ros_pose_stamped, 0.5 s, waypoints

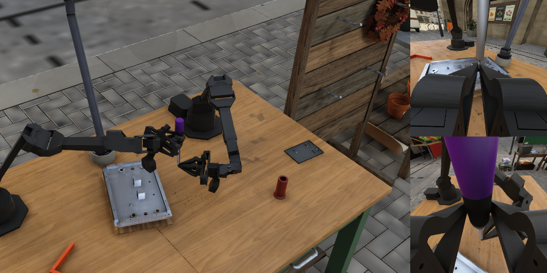R 353 117 1049, -12 93 -36, 99 13 1, 31. L 361 124 914, -70 -71 -10, -71 70 0, 2. Camera 1455 -764 2194, -58 52 -63, 63 77 7
right_pose: {position: {x: 0.3527, y: 0.1172, z: 1.0492}, orientation: {x: -0.542, y: -0.620, z: -0.377, w: 0.425}}
right_gripper: {position: 0.0309}
left_pose: {position: {x: 0.3609, y: 0.1243, z: 0.9143}, orientation: {x: 0.286, y: -0.684, z: 0.258, w: 0.619}}
left_gripper: {position: 0.0017}

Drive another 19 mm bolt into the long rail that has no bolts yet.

right_pose: {position: {x: 0.3530, y: 0.1172, z: 1.0496}, orientation: {x: -0.542, y: -0.620, z: -0.377, w: 0.425}}
right_gripper: {position: 0.0209}
left_pose: {position: {x: 0.3612, y: 0.1244, z: 0.9167}, orientation: {x: 0.284, y: -0.685, z: 0.260, w: 0.618}}
left_gripper: {position: 0.0000}
